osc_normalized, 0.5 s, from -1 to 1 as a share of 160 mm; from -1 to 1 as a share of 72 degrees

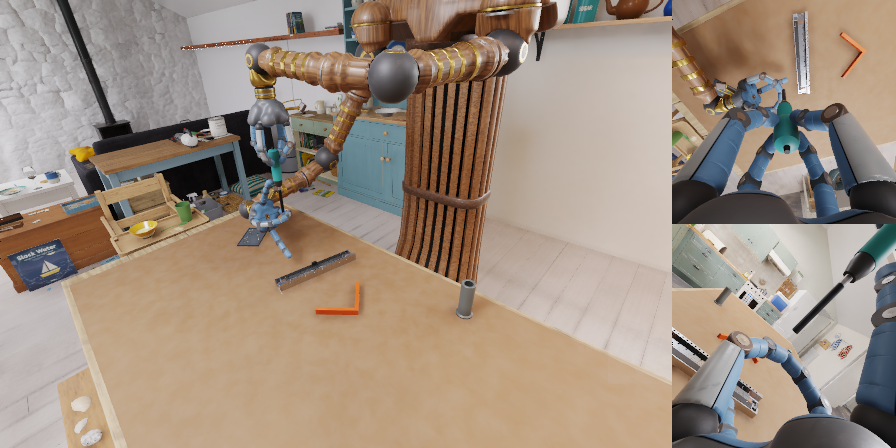R 615 -226 196, 9 98 18, 100 -9 0, 0, tips 0 -7 163, 140 0 162, 0 8 163, -140 0 162. L 603 -219 423, 2 0 -100, -41 91 -1, 29, tips 0 25 178, 21 -2 178, -5 -24 178, -28 3 179. Base. Camera 1161 658 737, -59 -65 -49, -71 70 -7

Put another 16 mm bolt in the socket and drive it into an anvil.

[0.000, 0.000, 0.000, 0.000, 0.000, 0.000, 1.00, 0.000, 0.000, 0.000, 0.000, 0.000, 0.000, 0.000, 0.000, 0.000, 0.000, 0.000, 0.000, -0.002, -0.001, 0.000, 0.000, 0.001, 0.009, 0.86, 0.000, 0.000, 0.000, -0.001, 0.006, -0.006, 0.000, 0.000, 0.000, 0.009, -0.011, -0.015, 0.000, 0.000, 0.000]
